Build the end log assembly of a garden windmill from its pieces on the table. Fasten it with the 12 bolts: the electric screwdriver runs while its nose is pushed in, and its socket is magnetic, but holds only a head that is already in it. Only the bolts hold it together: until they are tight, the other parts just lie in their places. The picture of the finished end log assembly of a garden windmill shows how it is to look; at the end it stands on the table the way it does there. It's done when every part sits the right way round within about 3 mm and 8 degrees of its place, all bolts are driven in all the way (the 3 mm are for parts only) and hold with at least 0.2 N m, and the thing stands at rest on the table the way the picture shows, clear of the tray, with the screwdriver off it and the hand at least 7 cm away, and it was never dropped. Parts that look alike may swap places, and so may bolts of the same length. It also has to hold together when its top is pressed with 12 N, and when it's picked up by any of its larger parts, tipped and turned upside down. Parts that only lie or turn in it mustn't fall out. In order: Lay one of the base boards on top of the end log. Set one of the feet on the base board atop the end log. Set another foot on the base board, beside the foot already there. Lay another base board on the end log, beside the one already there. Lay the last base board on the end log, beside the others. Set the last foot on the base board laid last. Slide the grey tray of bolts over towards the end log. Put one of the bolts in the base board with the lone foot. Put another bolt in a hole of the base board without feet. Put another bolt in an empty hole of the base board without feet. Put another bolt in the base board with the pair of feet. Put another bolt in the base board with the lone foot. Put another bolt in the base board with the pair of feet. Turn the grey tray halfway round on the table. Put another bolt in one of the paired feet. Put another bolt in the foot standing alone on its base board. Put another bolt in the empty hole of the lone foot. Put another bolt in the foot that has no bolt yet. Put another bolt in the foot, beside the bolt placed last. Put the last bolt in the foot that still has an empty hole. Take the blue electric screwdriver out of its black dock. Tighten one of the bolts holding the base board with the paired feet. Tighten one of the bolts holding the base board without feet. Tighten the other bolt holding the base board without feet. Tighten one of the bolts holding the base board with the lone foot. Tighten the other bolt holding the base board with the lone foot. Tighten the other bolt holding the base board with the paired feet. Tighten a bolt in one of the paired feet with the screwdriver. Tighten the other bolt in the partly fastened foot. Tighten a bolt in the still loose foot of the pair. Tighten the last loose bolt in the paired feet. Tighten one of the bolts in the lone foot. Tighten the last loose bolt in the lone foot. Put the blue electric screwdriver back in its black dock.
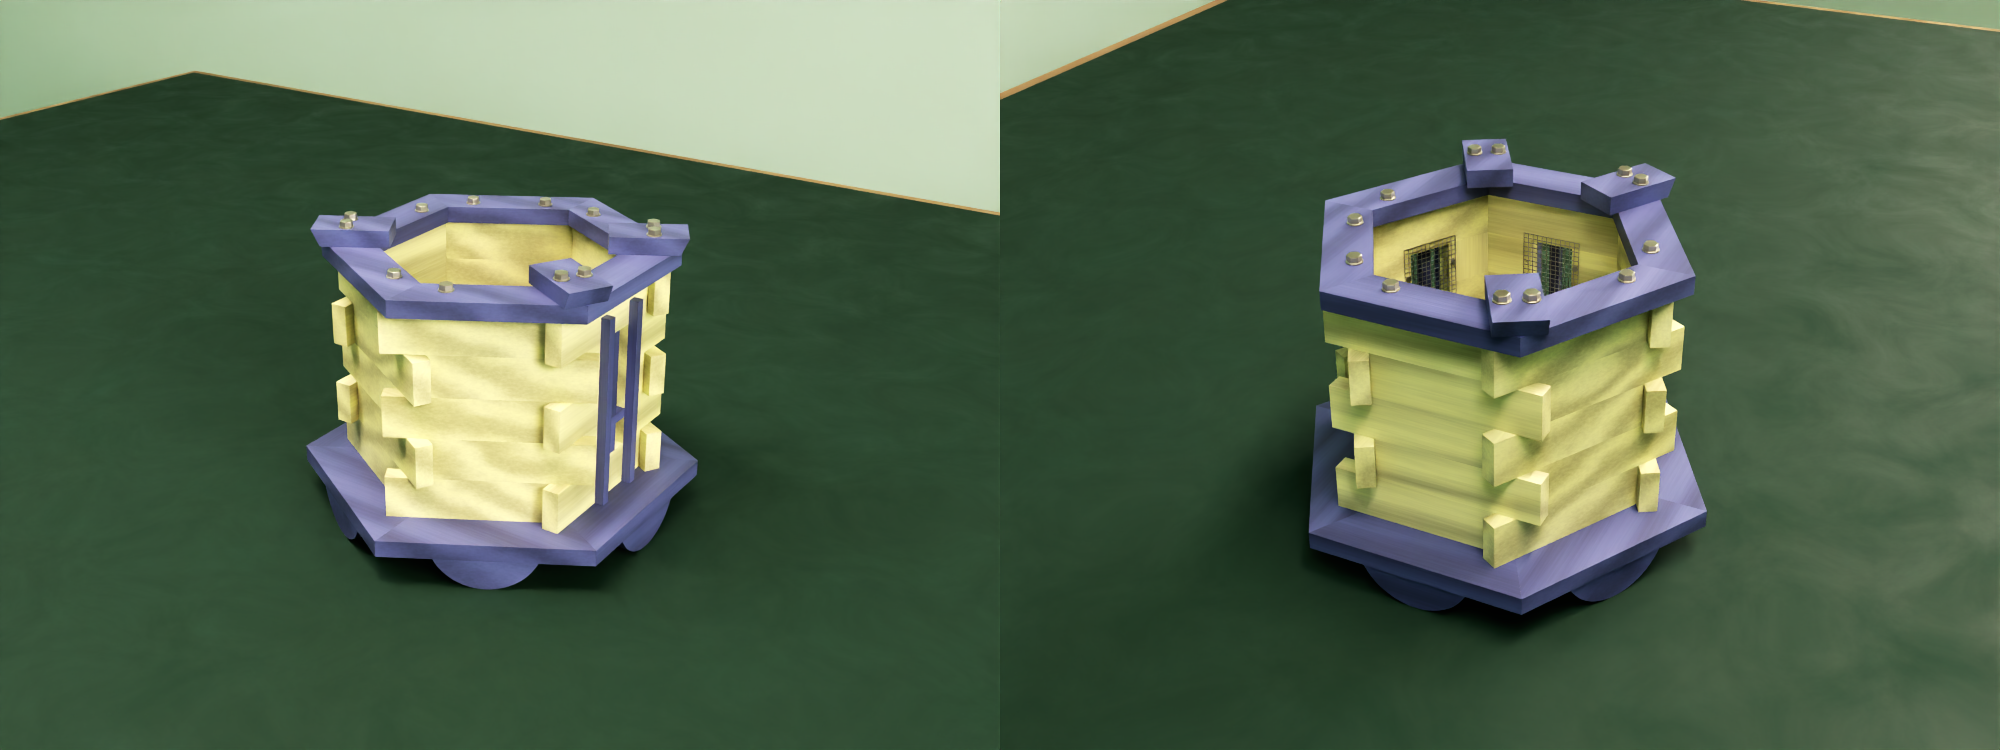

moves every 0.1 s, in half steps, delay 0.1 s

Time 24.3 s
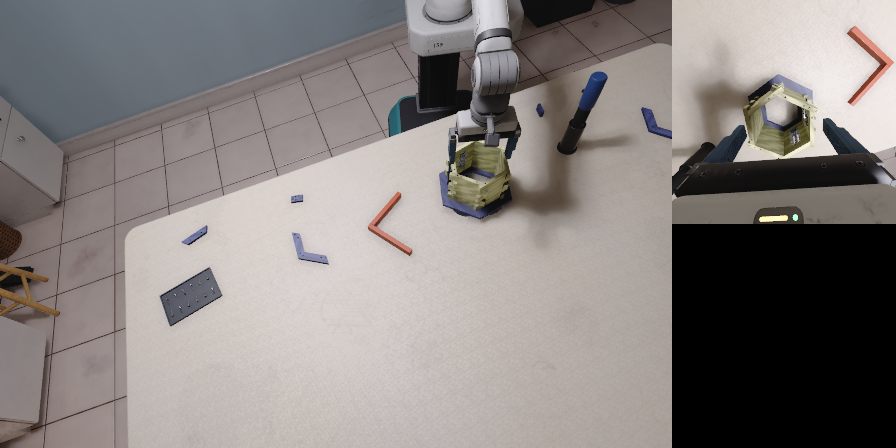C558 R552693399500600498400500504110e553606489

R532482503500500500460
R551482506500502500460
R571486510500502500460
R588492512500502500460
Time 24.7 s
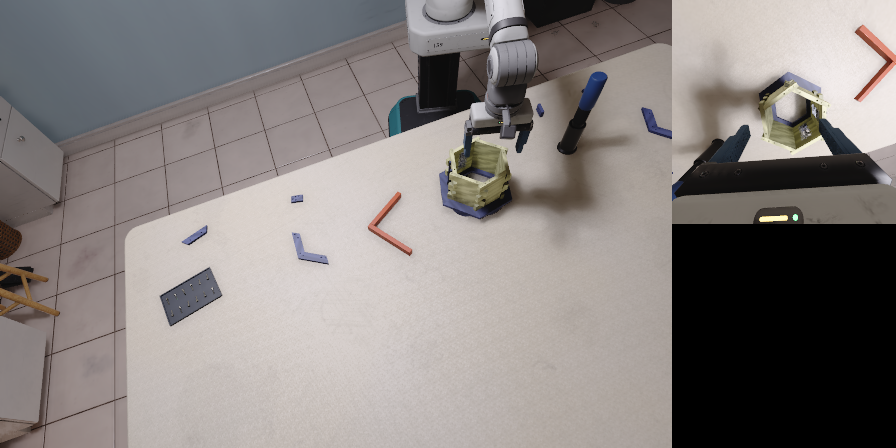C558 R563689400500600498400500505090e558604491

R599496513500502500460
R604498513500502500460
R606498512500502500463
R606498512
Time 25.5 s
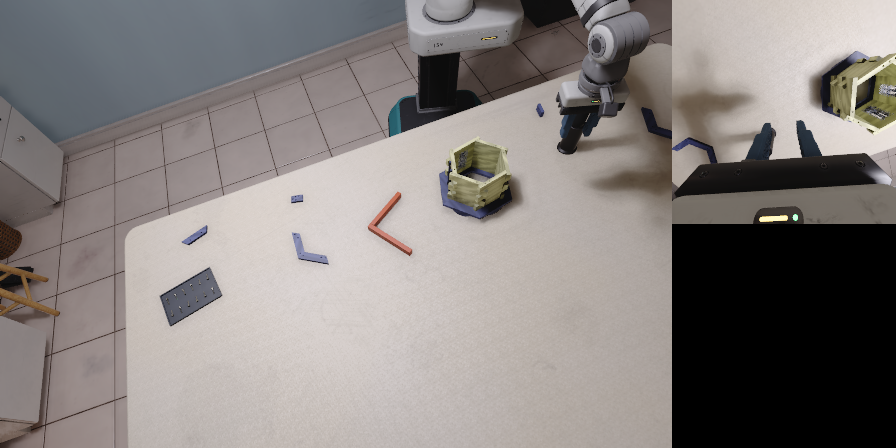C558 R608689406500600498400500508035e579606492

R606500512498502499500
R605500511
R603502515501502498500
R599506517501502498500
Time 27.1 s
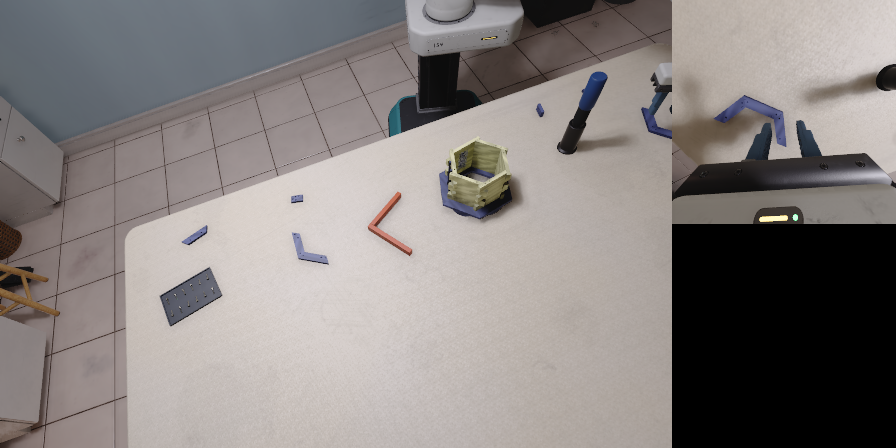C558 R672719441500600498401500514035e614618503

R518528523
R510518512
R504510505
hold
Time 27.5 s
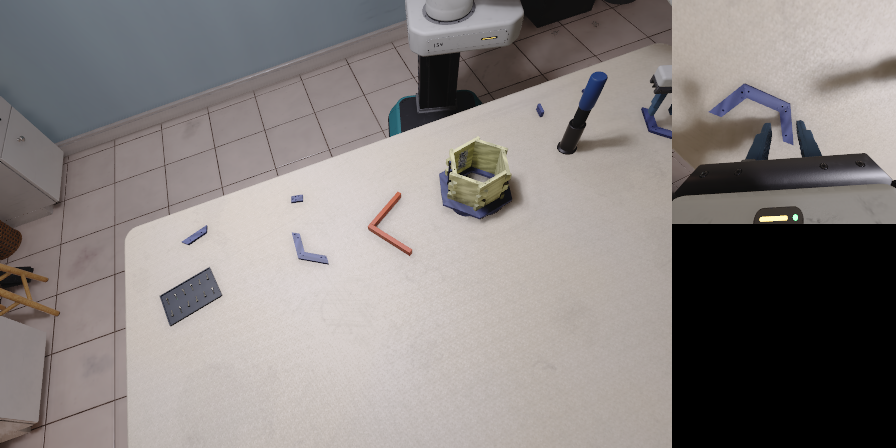C558 R675724444500600498401500514035e616620504

hold
hold
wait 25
R499504502
R498510504
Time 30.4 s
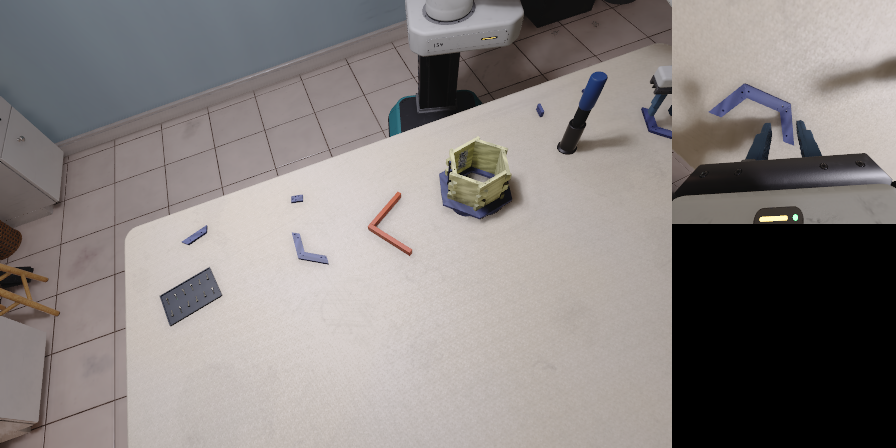C558 R675724444500600498401500514035e616620504

R498518504
R498526504
R497532505500498500500
R497534505
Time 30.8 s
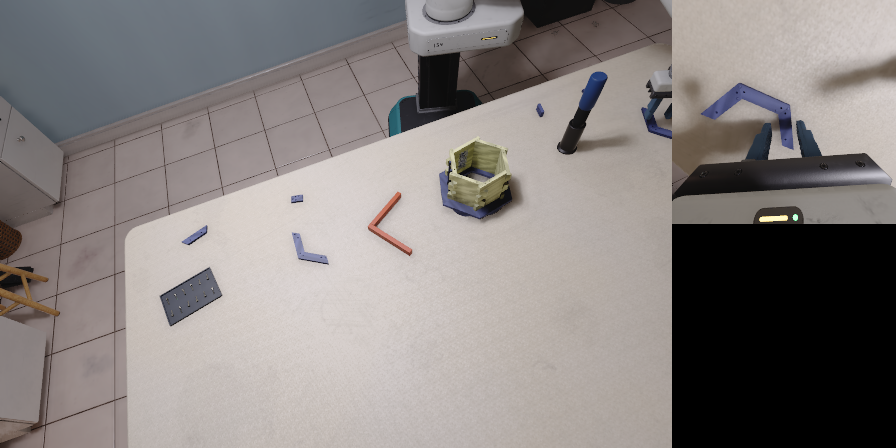C558 R674729445500600498401500513035e617622503

R498530504
R499522502
R500512500
hold
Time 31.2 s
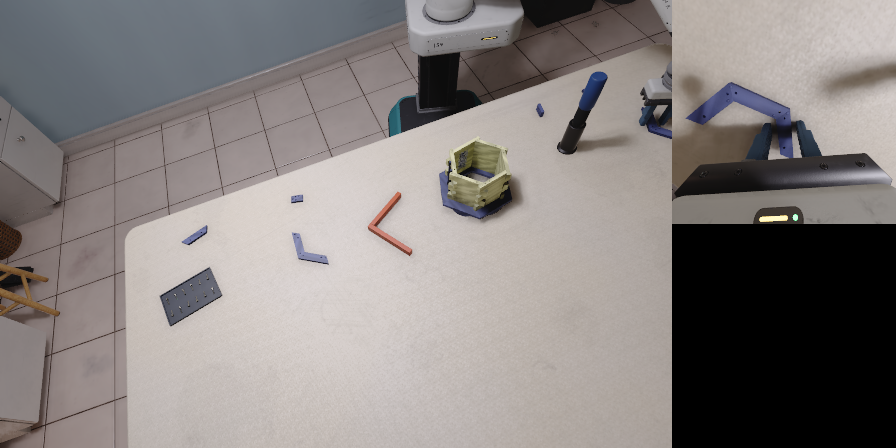C558 R674734445500600498401500513035e618624502

R500502500
R500500500500500500479
hold
hold
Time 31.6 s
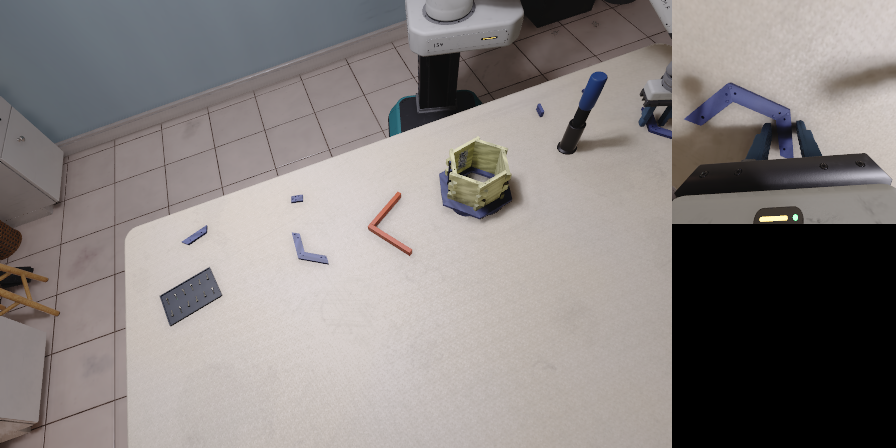C558 R674735445500600498401500513027e618625502

hold
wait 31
R499498502
R499494502
R498484499
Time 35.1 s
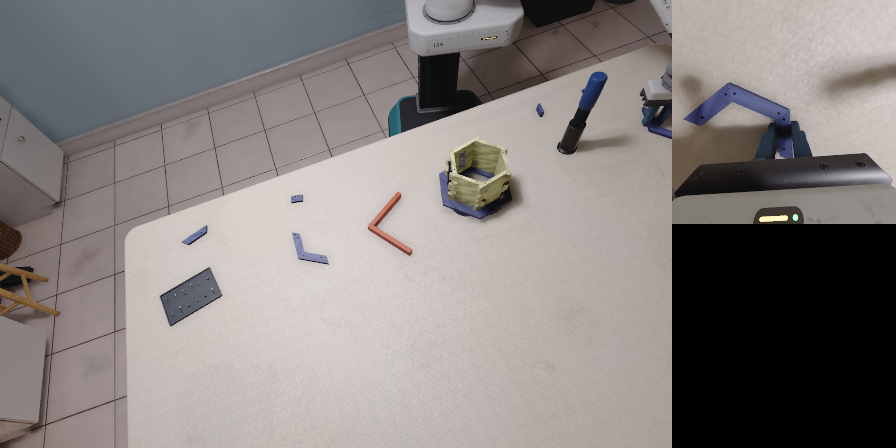C558 R674735445500600498401500513020e618624502

R497476496500502500500
R489462490500508500500
R481450481500516500500
R470438471502524501500
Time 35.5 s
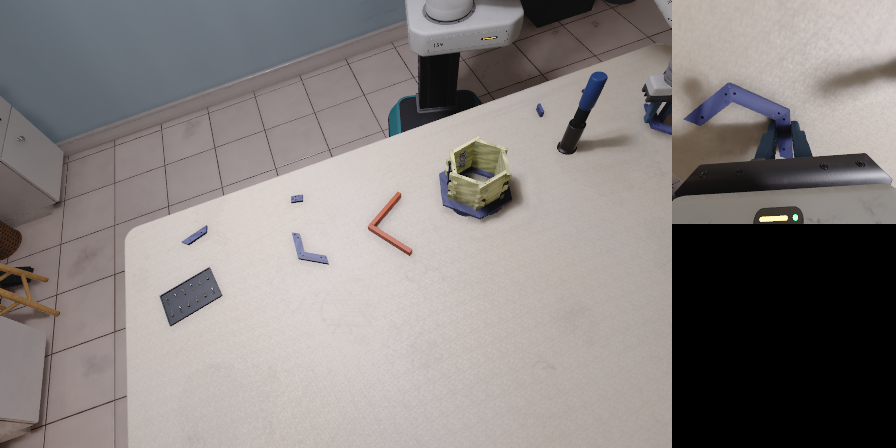C558 R672728444500600498401500517020e615620503

R461428462502532501500
R452422453500538500500
R446418447500540500500
R444418447500542500500
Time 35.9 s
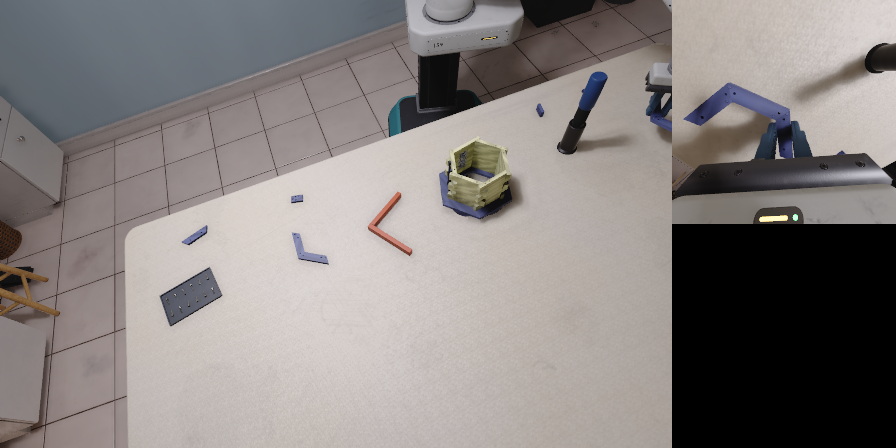C558 R663713435500600499409500541020e607613501

R445420445499544502500
R444420447499544502500
R443424448500542500500
R437434456500542500500
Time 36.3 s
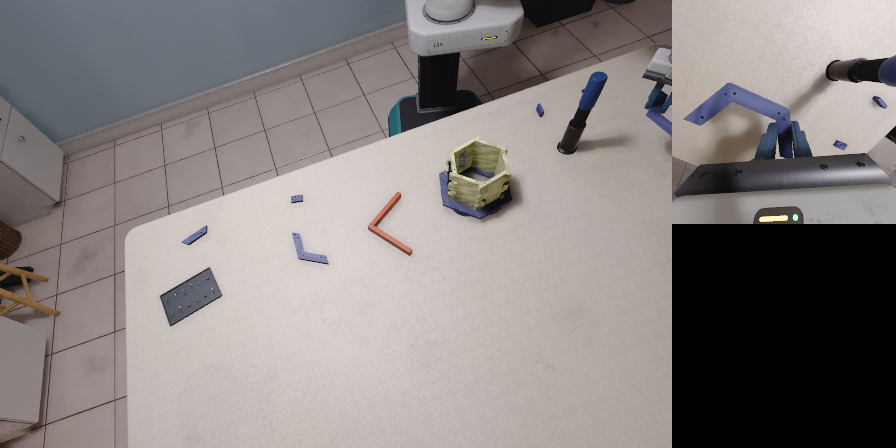C558 R650695423499600499427500568020e599610499

R427450467500544500500
R417470478501544503500
R407488488501544503500
R400504498500542500500
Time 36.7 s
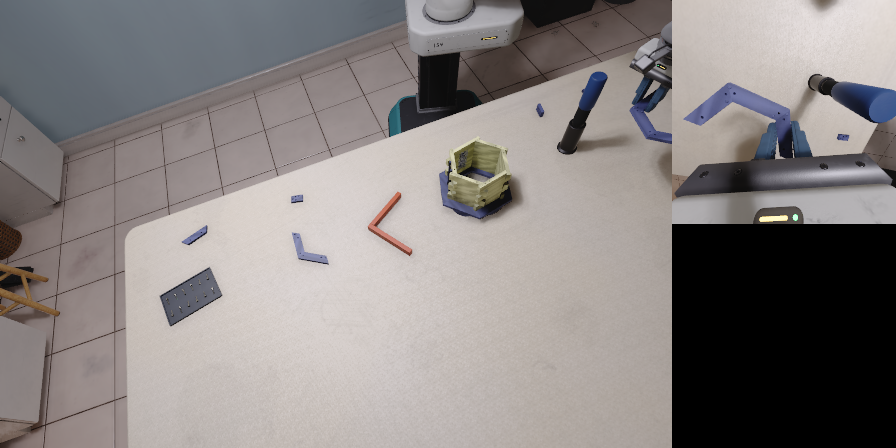C558 R633686416498600500452499588020e590605498

R393510503500542500500
R389512506500544500500
R391516507499544502500
R391518507499542502500
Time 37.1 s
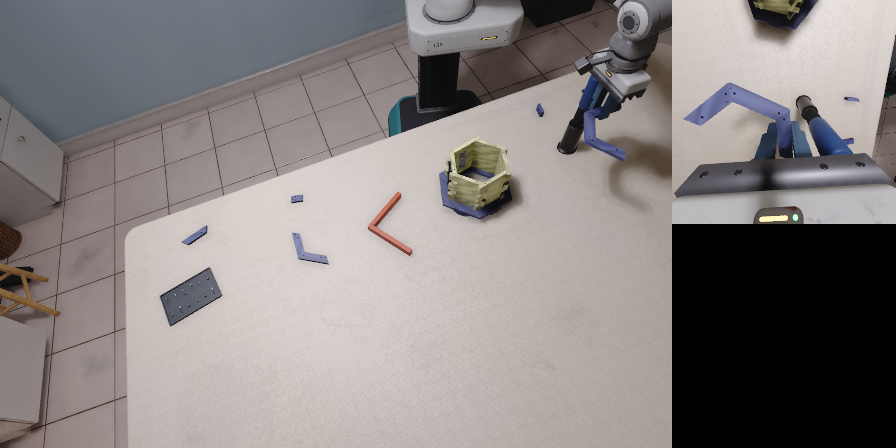C558 R609689417499600500483500599020e578597501

R391518507500542500500
R390516504500544500500
R389514506501544503500
R389514506501542503500
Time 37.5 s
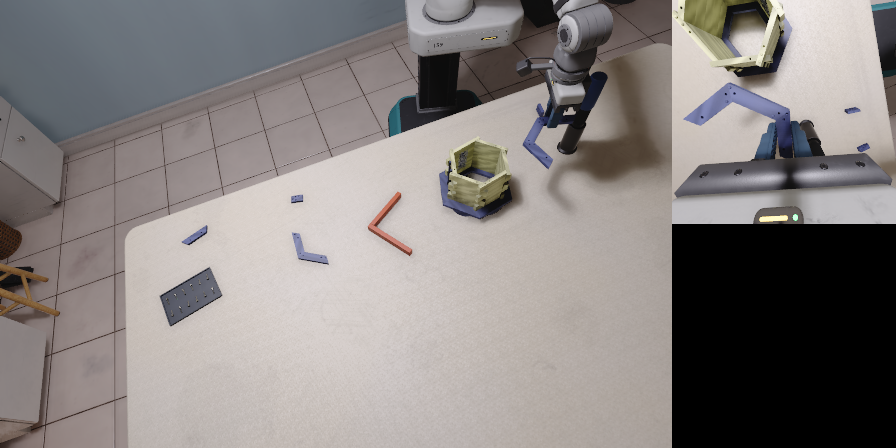C558 R584693418499600501516500599020e568594502

R392516505500542500500
R403518504500538500500
R419520503499532502500
R442522504501524503500
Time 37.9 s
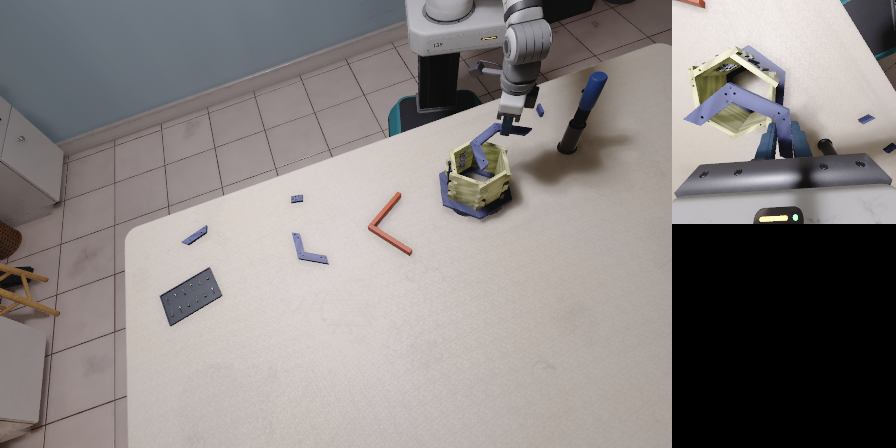C558 R562696420499600501544499590020e558593502

R462522503502514501500
R479516501500508500500
R491510500
R499506502
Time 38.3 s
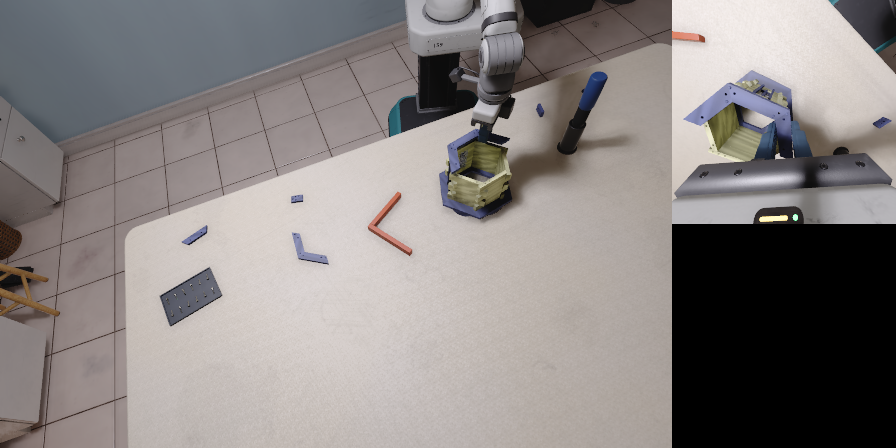C558 R554701421499600502553499585020e556594500

hold
hold
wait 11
R500500500
R500502500
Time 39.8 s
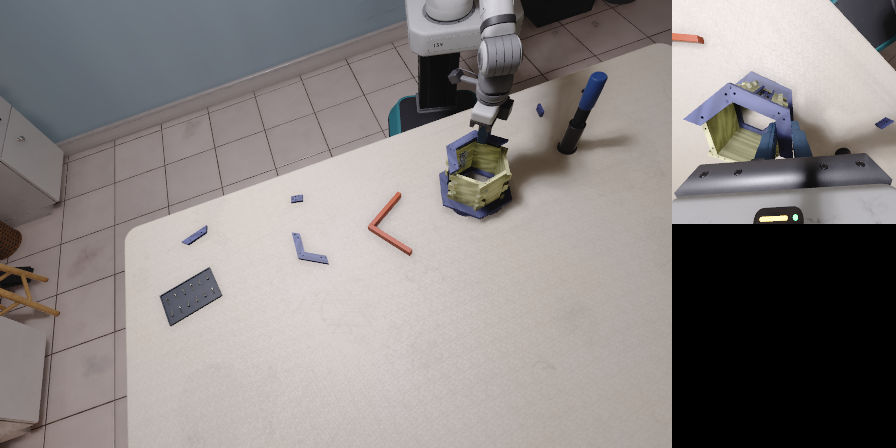C558 R555701421499600502553499585020e556594500

R501504498499500502500
R500506500
R500506500
R500506500
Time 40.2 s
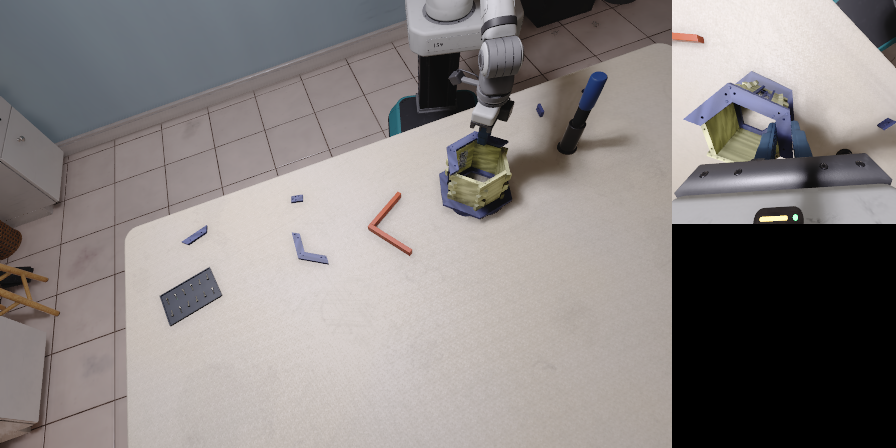C558 R555702421498600501553500585020e556594500

R500504500
R499504502
R499504502
hold
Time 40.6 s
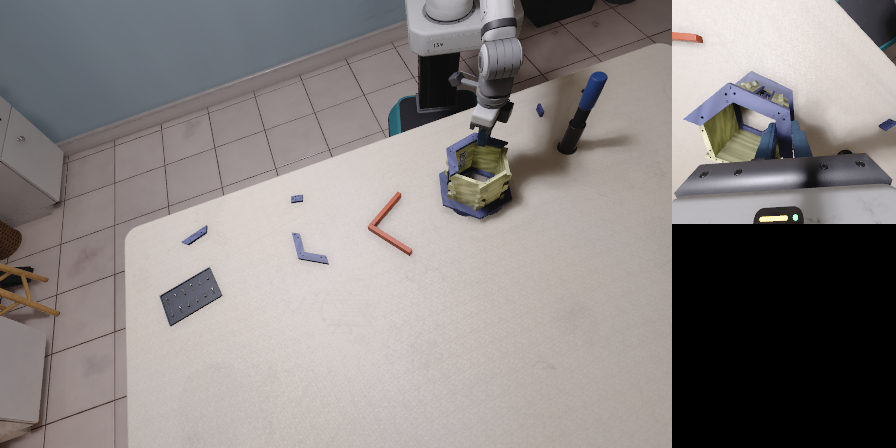C558 R555703421498600501553500585020e556595499

R500502500
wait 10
R500500500500500500515
R500500500500500500512
hold
